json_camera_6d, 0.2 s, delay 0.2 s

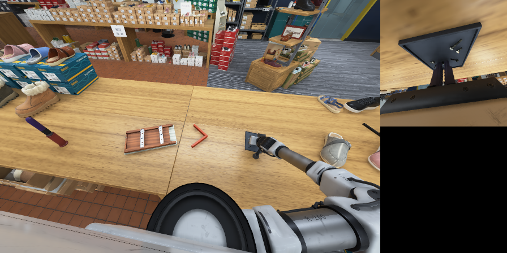R 415 84 812, 19 -2 98, -97 -19 18, 6. Base. Head 9 50. Camera 695, 0 -64 -77
{"arm": {"position": [0.415, 0.084, 0.812], "rotation": [-0.181, 0.982, 0.052, -0.965, -0.188, 0.181], "gripper": 0.006}, "base": [0.000, 0.000, 0.000], "head": [0.156, 0.871]}

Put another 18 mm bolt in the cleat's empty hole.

{"arm": {"position": [0.391, 0.060, 0.783], "rotation": [-0.120, 0.992, 0.024, -0.973, -0.122, 0.197], "gripper": 0.000}, "base": [0.000, 0.000, 0.000], "head": [0.156, 0.871]}
